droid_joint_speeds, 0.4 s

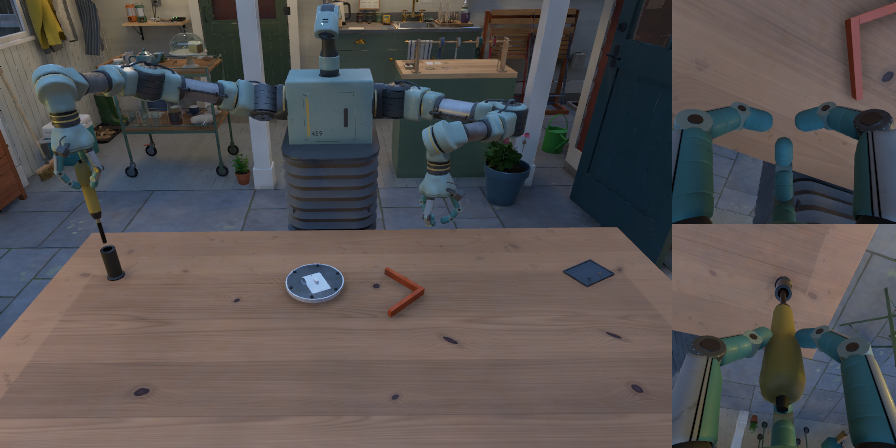R joints 127 57 -127 47 -115 123 -133, 487 -612 1055, 0 0 -100, -26 -97 0, 25, tips 0 -21 146, 17 11 145, -19 9 147. L joints 91 57 -89 118 -129 110 -10, 448 289 900, 8 4 -100, 82 -57 4, 24, tips 0 20 132, 17 -10 132, -17 -10 133. Torso joints 300. Base. Camera 1533 26 1545, -86 -1 -51, 0 100 -1

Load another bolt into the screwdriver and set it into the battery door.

[0.03, -0.06, -0.03, -0.11, -0.01, 0.08, -0.10, 0.92, 0.000, 0.000, 0.000, 0.003, -0.002, 0.000, 0.002, 0.003, 0.000, 0.00, 0.00, 0.00, 0.00, 0.00, 0.00, 0.00, 0.83, 0.000, 0.000, 0.000, 0.000, 0.000, 0.000, 0.000, 0.000, 0.000, 0.000, 0.000, 0.000, 0.000]
